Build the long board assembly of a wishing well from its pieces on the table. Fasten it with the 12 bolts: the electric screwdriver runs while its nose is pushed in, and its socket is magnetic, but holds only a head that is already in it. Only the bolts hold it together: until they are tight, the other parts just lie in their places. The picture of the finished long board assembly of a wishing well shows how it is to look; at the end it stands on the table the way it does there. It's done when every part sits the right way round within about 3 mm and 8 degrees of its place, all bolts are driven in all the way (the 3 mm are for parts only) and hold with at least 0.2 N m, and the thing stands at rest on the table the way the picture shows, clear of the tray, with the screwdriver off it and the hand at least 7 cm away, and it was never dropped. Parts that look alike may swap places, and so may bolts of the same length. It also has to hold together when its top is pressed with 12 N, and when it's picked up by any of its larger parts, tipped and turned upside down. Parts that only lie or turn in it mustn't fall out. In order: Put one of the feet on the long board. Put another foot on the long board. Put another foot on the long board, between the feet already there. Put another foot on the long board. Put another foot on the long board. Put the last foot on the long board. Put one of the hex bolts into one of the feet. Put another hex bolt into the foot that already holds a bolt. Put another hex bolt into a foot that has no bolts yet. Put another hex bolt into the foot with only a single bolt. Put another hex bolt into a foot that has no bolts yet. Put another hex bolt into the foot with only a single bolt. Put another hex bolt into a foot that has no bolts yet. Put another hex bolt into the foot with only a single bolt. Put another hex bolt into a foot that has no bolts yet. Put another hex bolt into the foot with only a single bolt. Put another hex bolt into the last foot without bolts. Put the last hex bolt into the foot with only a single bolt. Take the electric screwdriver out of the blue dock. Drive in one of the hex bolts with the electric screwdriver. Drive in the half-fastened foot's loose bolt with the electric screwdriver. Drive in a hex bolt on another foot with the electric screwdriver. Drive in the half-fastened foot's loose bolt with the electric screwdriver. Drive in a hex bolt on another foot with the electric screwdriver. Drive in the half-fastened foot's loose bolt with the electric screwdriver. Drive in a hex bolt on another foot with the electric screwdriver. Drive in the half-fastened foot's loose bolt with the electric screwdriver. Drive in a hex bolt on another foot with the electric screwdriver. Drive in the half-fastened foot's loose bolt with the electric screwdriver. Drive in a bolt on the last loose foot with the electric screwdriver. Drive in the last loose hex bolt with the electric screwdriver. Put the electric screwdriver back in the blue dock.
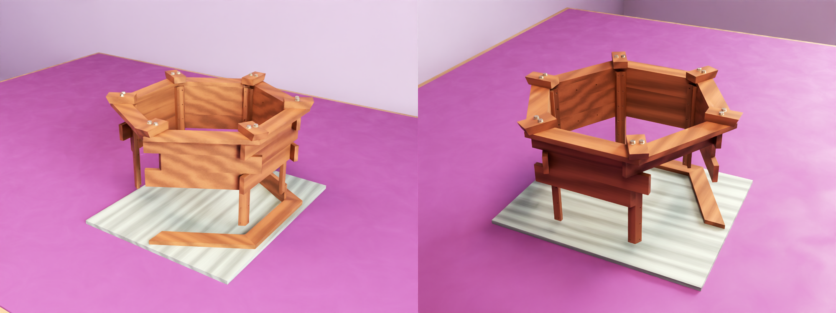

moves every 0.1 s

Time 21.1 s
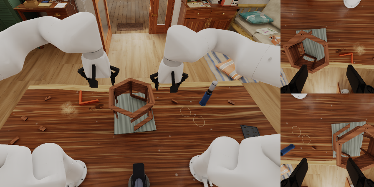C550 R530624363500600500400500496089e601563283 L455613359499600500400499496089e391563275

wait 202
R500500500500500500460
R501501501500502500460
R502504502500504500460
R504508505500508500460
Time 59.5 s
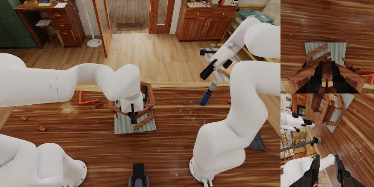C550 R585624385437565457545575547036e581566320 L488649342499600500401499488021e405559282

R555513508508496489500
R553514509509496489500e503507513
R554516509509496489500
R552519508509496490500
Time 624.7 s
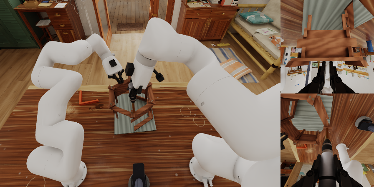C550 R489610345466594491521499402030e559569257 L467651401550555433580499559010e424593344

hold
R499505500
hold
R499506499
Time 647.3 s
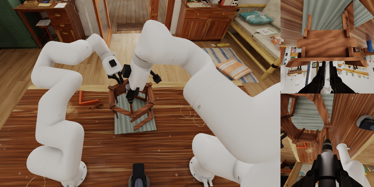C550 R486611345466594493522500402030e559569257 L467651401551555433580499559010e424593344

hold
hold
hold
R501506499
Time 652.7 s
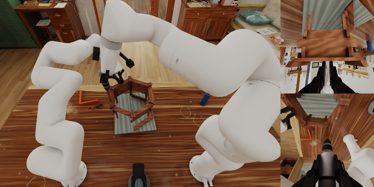C550 R459601357466594492522500402030e554563287 L467651401551554433580499560010e424593344

hold
hold
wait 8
R500501500
R500503500
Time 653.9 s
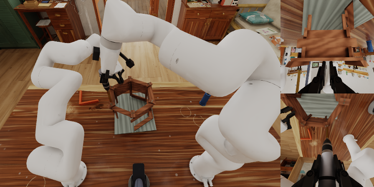C550 R459601357466594492522500402030e554563287 L467651401551555433580499560010e424593344

R500508500
R500513500
R500514500
R500510500
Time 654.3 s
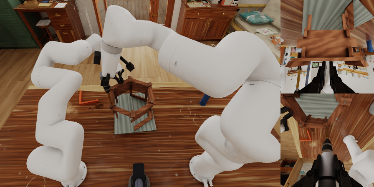C550 R458606357466594492522500402030e555563287 L467651401551555433580499560010e424593344

R501507501
R500506500
R499503500
R500502500
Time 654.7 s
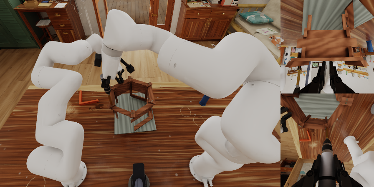C550 R459608357466594492522500402030e555563286 L467651401551555433580499560010e424593344

hold
hold
hold
hold
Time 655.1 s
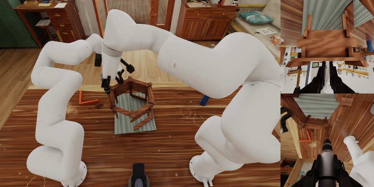C550 R459608357466594492522500402030e555563286 L467651401551555433580499560010e424593344

hold
hold
hold
hold
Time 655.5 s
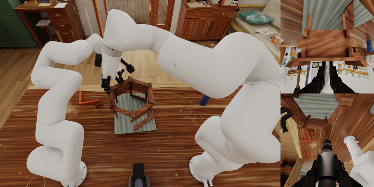C550 R459608357466594492522500402030e555563286 L467651401551555433580499560010e424593344

hold
hold
hold
R500503500
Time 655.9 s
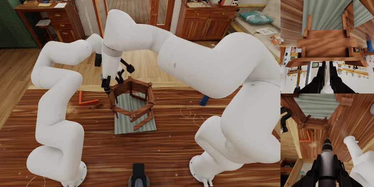C550 R459608357466594492522500402030e555563286 L467651401551555433580499560010e424593344

R500504500
R500506500
R500507500
R500507500
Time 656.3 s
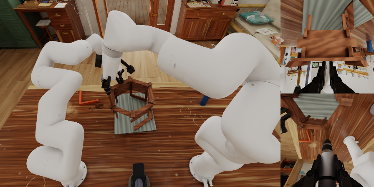C550 R459609357466594492522499402030e555563286 L467651401551555433580499560010e424593344

R499507500
R499507500
hold
hold
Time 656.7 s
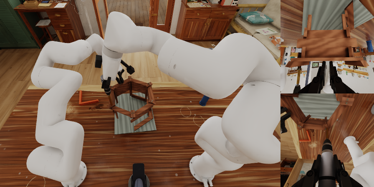C550 R459610357466594492522500402030e555563286 L467651401551555433580499560010e424593344

hold
R500506500
hold
hold
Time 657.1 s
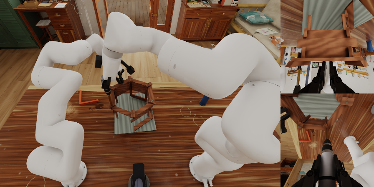C550 R459610357466594492522500402030e555563286 L467651401551555433580499560010e424593344

hold
hold
R500506500
hold
